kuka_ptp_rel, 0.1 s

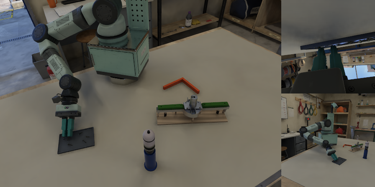R joints 79 106 55 125 -3 -37 75, 470 -65 25, 80 28 -53, -33 94 -1, 12. Camera 799 422 670, -68 -28 -68, -32 94 -7

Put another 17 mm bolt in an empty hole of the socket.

PTP_REL {A1 0.09, A2 0.10, A3 -0.09, A4 -0.10, A5 -0.13, A6 0.12, A7 -0.02}
